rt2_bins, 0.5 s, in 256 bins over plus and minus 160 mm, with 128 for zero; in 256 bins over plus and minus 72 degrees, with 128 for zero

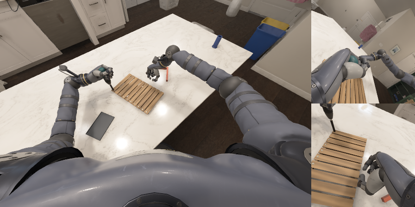R 563 12 67, -37 14 -92, 70 69 -17, 4, tips 18 33 107, 18 61 108, 6 44 74, -10 41 66, -21 39 60. L 506 209 186, -34 -94 -1, -94 34 -9, 0, tips 36 -65 102, 20 -37 69, 5 -36 69, -9 -31 65, -21 -30 63. Base. Camera 111 -3 598, 47 -1 -88, -2 -100 0

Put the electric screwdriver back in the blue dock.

0 128 128 128 128 128 128 245 128 128 128 128 128 128 128 128 128 128 128 128 128 128 128 128 128 130 128 128 128 255 128 128 128 129 128 128 128 128 128 128 128 127 128 128 128 128 128 128
